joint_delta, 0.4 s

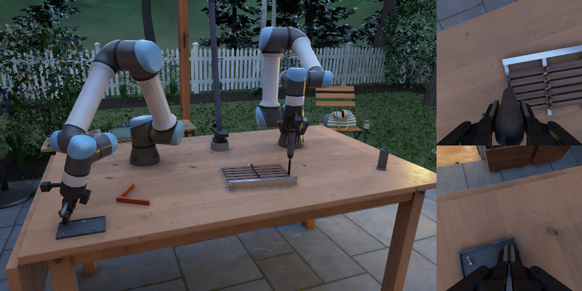R joints -36 31 104 136 111 69, 578 -736 31, -18 -30 -94, -95 29 9, 1. L joints 15 -1 116 116 89 -4, 464 168 185, 2 -1 -100, -33 -94 0, 34. Camera 1639 -570 612, -90 31 -32, 32 95 1

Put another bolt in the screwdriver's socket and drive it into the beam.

R500502501501500500499 L501502506510502501490
